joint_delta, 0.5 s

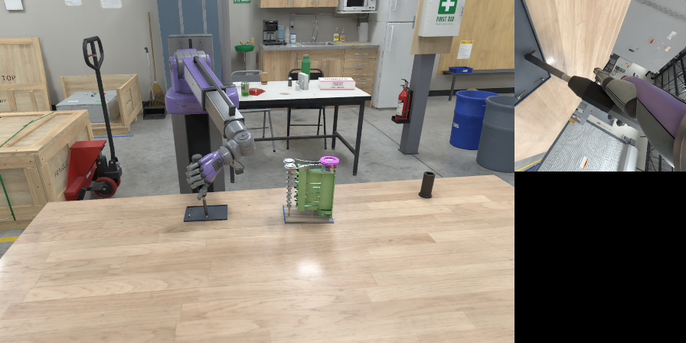R joints -18 74 202 -74 -78 21, 743 2 145, -21 -92 -33, 98 -20 -8, 0, tips 65 96 79, 21 46 90, 5 38 85, -11 35 80, -28 42 75. Torso joints 679. Base. Camera 1826 121 659, -90 10 -42, 11 99 -1

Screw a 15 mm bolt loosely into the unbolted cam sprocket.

R501491460464677468500t500500500i500498495m500499495r500499495l500500499 B500500500
